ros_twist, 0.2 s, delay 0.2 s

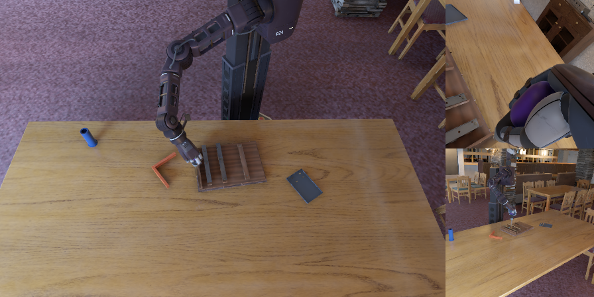R 337 -577 216, -1 16 -99, 99 14 1, 21, tips 13 21 105, 20 53 104, 5 56 104, -8 36 47, -18 35 43. Base. Camera 849 -798 1180, -43 30 -85, 54 84 2

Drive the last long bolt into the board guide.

twist: {linear: {x: 0.000, y: 0.000, z: 0.000}, angular: {x: 0.00, y: 0.00, z: 0.00}}
gripper: {position: 0.006}
thumb: {thumb_x: 0.000, thumb_y: 0.000, thumb_z: 0.000}
index: {index_x: 0.000, index_y: 0.000, index_z: 0.000}
middle: {middle_x: 0.000, middle_y: 0.000, middle_z: 0.000}
ring: {ring_x: 0.000, ring_y: 0.000, ring_z: 0.000}
little: {little_x: 0.000, little_y: 0.000, little_z: 0.000}
cmd_vel: {linear: {x: 0.000, y: 0.000}, angular: {z: 0.00}}
